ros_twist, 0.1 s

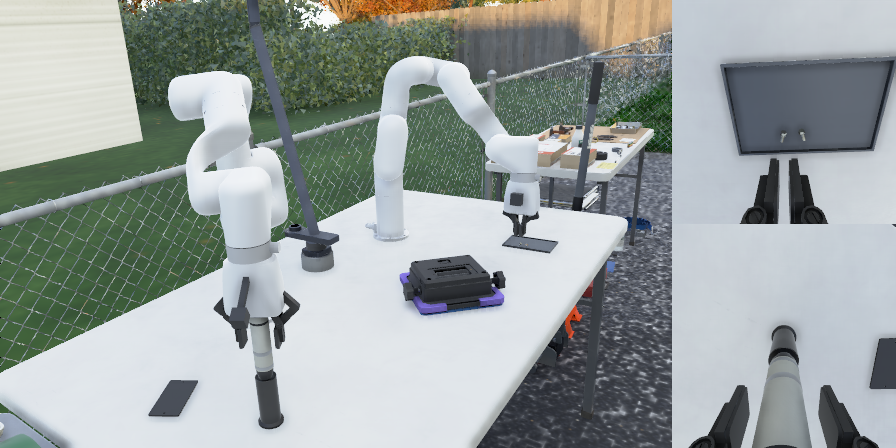R 381 -617 183, 1 0 -100, -87 -50 0, 58. L 478 419 65, 0 -9 -100, 100 -1 0, 8. Camera 1039 -1213 677, -59 74 -32, 80 60 -7

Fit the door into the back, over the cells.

right_twist: {linear: {x: 0.005, y: -0.003, z: 0.096}, angular: {x: 0.00, y: 0.00, z: 0.00}}
right_gripper: {position: 0.058}
left_twist: {linear: {x: 0.000, y: 0.000, z: 0.000}, angular: {x: 0.00, y: 0.00, z: 0.00}}
left_gripper: {position: 0.009}
